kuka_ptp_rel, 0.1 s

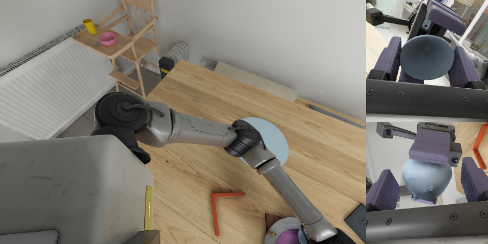R joints 48 37 -27 78 134 -91 18, 553 -226 258, -23 97 -8, 6 -7 -100, 88. L joints 61 6 -74 83 -144 -6 -143, 549 -220 258, 27 -93 23, -95 -22 23, 66. Torso joints 502. Base. Camera 165 66 634, 4 49 -87, 100 -8 0

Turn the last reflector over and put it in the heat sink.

R: PTP_REL {A1 0.31, A2 0.29, A3 0.25, A4 -1.13, A5 0.25, A6 -1.10, A7 -0.38}
L: PTP_REL {A1 -0.44, A2 0.81, A3 0.14, A4 1.01, A5 -0.08, A6 0.12, A7 -0.13}
L: GRIP(54.5)
